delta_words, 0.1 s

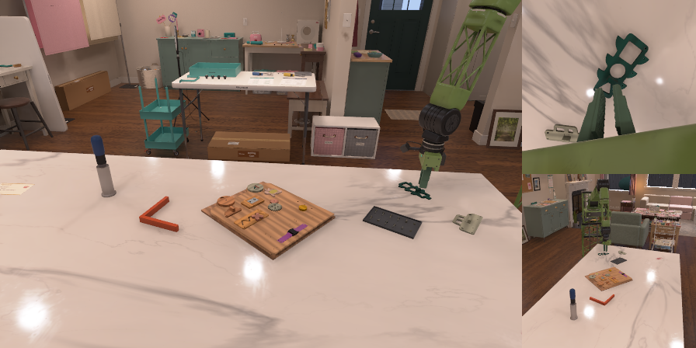R 554 565 1013, 0 100 0, 29 0 96, 15. Base. Camera 593, 0 45 89, 100 0 0

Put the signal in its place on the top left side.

R left 3 down 2 away 5 ccw 16
